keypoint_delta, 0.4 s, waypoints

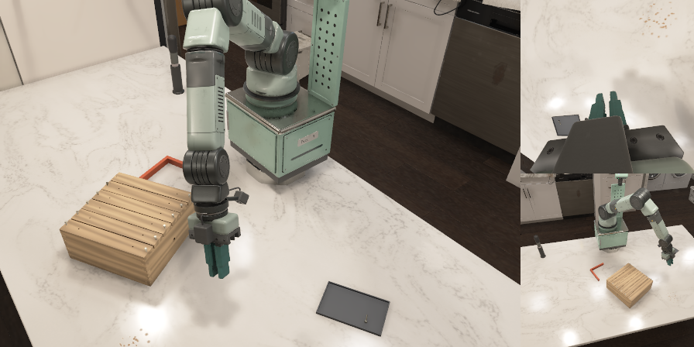R -87 763 642, 8 92 -38, -87 25 43, 12. Camera 913, 0 62 78, 100 0 0

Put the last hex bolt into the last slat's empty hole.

R643500437512516557510511554
